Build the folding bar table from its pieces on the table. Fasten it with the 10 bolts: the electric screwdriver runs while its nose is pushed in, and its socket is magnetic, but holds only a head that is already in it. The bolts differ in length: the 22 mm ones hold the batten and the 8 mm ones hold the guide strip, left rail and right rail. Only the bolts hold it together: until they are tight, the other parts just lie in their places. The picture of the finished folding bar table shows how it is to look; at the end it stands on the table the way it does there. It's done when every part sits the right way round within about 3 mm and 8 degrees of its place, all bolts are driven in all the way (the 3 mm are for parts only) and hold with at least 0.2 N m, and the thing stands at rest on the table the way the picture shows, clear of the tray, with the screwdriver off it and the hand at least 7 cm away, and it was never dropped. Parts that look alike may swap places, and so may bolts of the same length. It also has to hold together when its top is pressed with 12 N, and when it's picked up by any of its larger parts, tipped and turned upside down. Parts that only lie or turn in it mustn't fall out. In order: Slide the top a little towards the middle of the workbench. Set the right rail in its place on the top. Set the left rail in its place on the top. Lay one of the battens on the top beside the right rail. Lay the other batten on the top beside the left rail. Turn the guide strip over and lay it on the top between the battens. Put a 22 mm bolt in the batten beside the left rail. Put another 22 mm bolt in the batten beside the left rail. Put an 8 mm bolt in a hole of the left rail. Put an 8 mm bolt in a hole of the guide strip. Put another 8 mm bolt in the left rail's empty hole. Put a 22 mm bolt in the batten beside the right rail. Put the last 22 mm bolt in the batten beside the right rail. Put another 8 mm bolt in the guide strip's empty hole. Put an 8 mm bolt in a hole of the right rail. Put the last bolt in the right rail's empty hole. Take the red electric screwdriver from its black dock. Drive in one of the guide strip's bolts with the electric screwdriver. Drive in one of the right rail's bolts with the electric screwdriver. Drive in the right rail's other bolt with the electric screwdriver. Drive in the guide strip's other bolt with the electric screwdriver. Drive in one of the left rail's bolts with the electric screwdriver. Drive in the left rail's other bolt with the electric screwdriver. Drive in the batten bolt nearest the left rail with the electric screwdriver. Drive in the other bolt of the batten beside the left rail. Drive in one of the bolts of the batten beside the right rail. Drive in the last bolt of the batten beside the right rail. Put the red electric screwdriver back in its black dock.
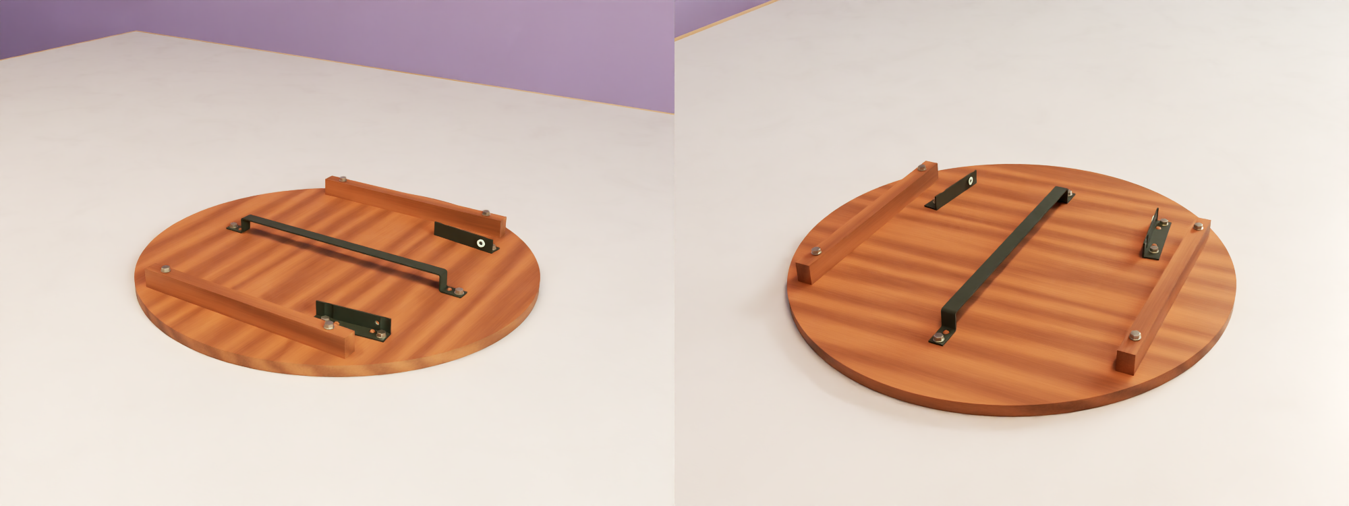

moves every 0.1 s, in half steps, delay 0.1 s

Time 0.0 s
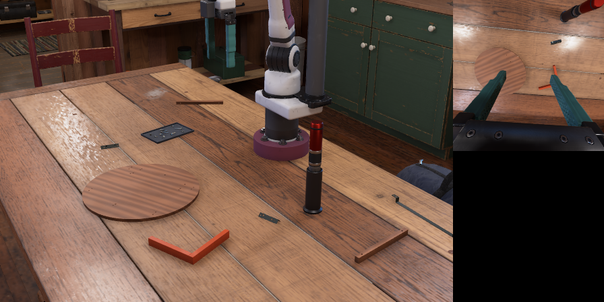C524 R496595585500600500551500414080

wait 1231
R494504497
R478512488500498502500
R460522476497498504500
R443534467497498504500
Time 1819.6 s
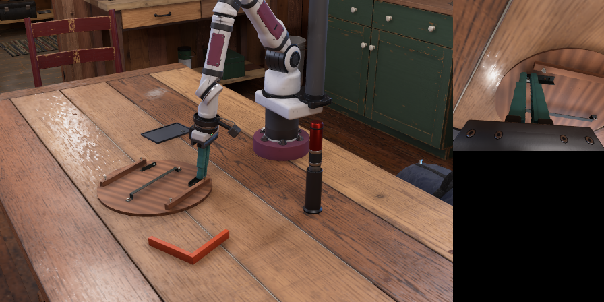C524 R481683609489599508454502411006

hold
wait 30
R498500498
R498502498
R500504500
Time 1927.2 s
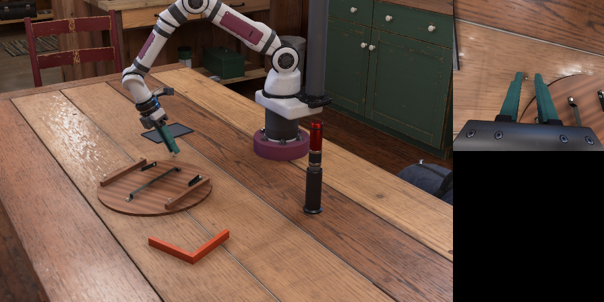C524 R459683651544590504551478417021

R502500500512540466500
R500500498510540467500
R500500498510540467500
R502500498512540466500
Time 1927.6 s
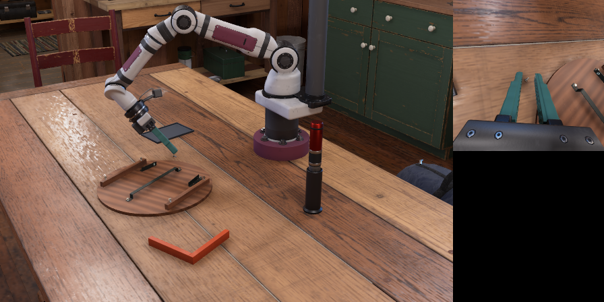C524 R459682651566575495518477404021

R502502498512538466500
R500502498510538467500
R500502498510540467500
R498504498510540467500
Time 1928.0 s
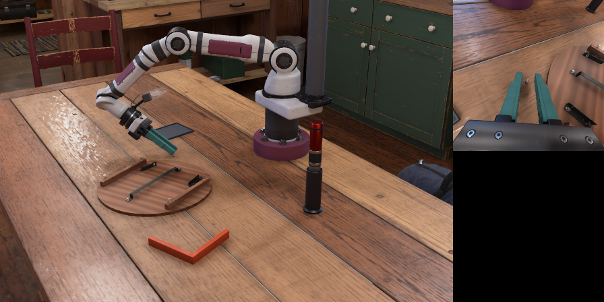C524 R459682651579557479484486402021

R498504498509532473500
R500504498508524479500
R500502498504514489500
hold
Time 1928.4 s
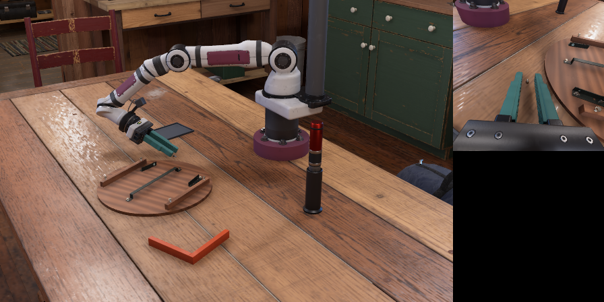C524 R458683650583542463459499409021

hold
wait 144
R500500500500500500492
R502502500500498500500
R504508501500496500500
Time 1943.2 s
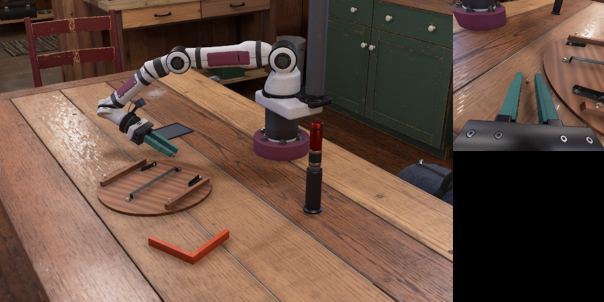C524 R458683650582541461457500410021

R502510500
R500510500
R500508500
R500504500500500500486
